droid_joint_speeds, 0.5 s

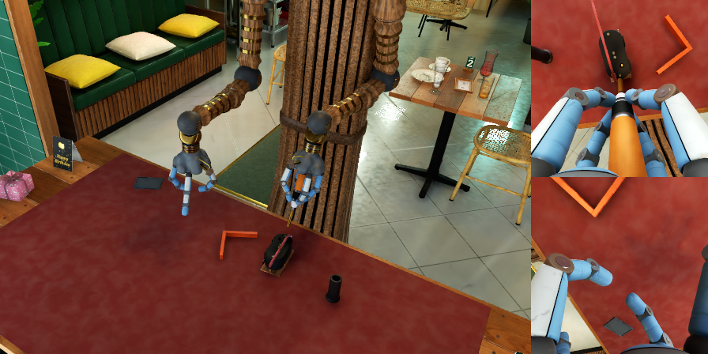R joints -14 1 9 95 -1 -96 68, 541 -200 188, 0 -1 -100, 46 -89 0, 36, tips 0 -28 163, 146 0 157, 0 28 163, -145 0 158. L joints -2 -30 -10 121 -7 -70 138, 397 153 213, 36 -3 -93, 55 -80 23, 24, tips 0 25 179, 19 -2 176, -4 -19 177, -23 -2 178. Torso joints 702. Base. Camera 1623 719 1267, -70 -40 -58, -52 85 4

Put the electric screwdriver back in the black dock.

[0.00, 0.00, 0.00, -0.01, 0.00, 0.00, 0.00, 0.82, 0.000, 0.000, 0.000, 0.000, 0.000, 0.000, 0.000, 0.000, 0.000, 0.000, 0.000, 0.000, 0.09, 0.26, 0.25, 0.01, 0.25, -0.46, -0.31, 0.95, 0.000, 0.000, 0.000, 0.000, 0.000, 0.000, 0.000, 0.000, 0.000, 0.000, 0.000, 0.000, 0.000, 0.000, 0.000, 0.000]
